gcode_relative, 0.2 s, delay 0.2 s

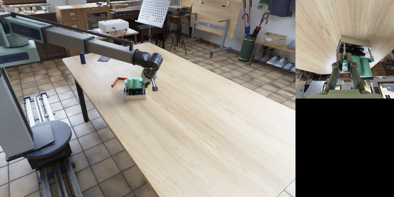R 643 -634 869, 5 51 -86, -100 10 0, 11. Base. Camera 147 -1488 1428, 43 71 -55, 86 -52 1

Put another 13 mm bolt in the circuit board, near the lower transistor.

G91 G1 X-0.1 Y0.0 Z-1.9 A0.0 B0.0 C0.0 S8.1
